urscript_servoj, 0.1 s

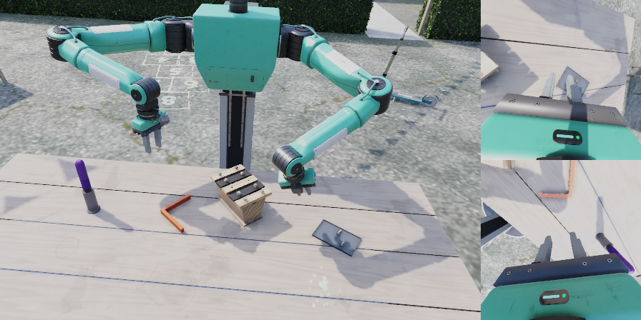R joints 96 56 -106 122 -93 79 5, 483 -250 1011, 0 0 -100, 87 -50 0, 37. L joints 81 36 -104 88 -93 102 48, 553 279 918, -36 38 -85, 17 92 35, 23. Torso joints 715. Base. Camera 1412 95 1659, -81 -4 -59, -7 100 4
servoj([1.6705, 0.9789, -1.8463, 2.1208, -1.6270, 1.3762, 0.0885]) # right
rq_move(169) # right
servoj([1.4214, 0.6291, -1.8115, 1.5368, -1.6296, 1.7846, 0.8365]) # left
rq_move(201) # left
set_torso([0.715])
set_base([0.000, 0.000, 0.0000])

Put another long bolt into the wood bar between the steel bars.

servoj([1.6734, 0.9792, -1.8444, 2.1215, -1.6220, 1.3799, 0.0880]) # right
servoj([1.4231, 0.6254, -1.8375, 1.4742, -1.6129, 1.7961, 1.1116]) # left
set_torso([0.713])
set_base([0.000, 0.000, 0.0001])
